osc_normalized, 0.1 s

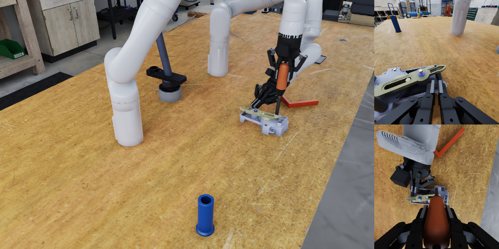R 462 52 204, 0 0 -100, 100 0 0, 34. L 376 65 51, -32 -83 -46, -93 36 1, 6. Camera 752 -1003 692, -46 69 -56, 84 55 -1

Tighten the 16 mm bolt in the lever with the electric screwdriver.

[0.000, 0.000, 0.000, 0.000, 0.000, 0.000, 0.42, 0.000, 0.000, 0.000, 0.000, 0.000, 0.000, 0.83]
